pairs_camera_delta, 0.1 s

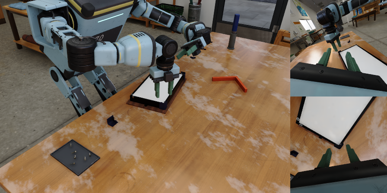R 78 -14 1048, 1 84 55, 93 -21 30, 47. L 178 -193 1155, -58 54 -61, -64 16 75, 47. Base. Camera 645, 0 -84 -55

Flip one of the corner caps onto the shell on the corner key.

R: position x=+0 y=-9 z=-6 rotation rx=+0.2 ry=-0.1 rz=+0.1 | L: position x=+11 y=-9 z=+31 rotation rx=+4.3 ry=+4.6 rz=-5.5 grip=-3
